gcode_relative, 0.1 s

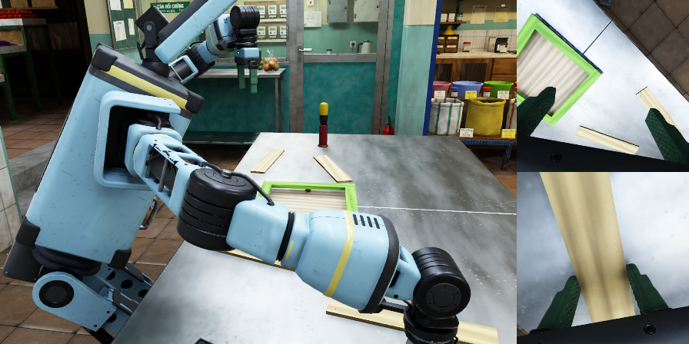R 388 -733 23, 0 0 -100, 78 63 0, 57. L 428 184 365, 0 -1 -100, 0 100 -1, 110. Base. Camera 17 -1109 563, 30 89 -34, 94 -33 -3

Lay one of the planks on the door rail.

T1 G91 G1 X0.4 Y3.2 Z10.7 A0.0 B0.0 C-0.8 S46.6
